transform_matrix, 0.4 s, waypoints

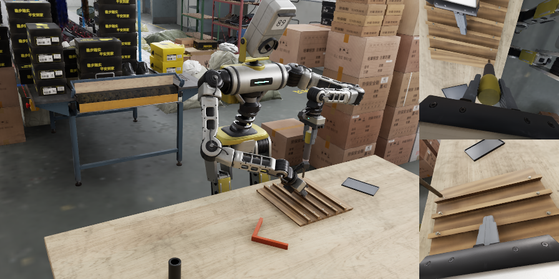R 400 68 37, -1 70 -72, 100 2 0, 0. L 282 164 223, -1 0 -100, -100 2 1, 36. Base. Camera 1486 -1018 897, -80 45 -39, 47 88 5
right matrix: -0.015 1.000 -0.011 0.400 0.715 0.019 0.699 0.068 0.699 0.003 -0.715 0.037; gripper: 0.000
left matrix: -0.021 -1.000 -0.006 0.282 -1.000 0.021 0.000 0.164 0.000 0.006 -1.000 0.223; gripper: 0.036
base: 0.000 0.000 0.000

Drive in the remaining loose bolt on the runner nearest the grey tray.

right matrix: -0.014 1.000 -0.009 0.400 0.720 0.017 0.693 0.068 0.693 0.003 -0.721 0.032
left matrix: -0.021 -1.000 -0.006 0.283 -1.000 0.021 -0.001 0.164 0.001 0.006 -1.000 0.218; gripper: 0.000
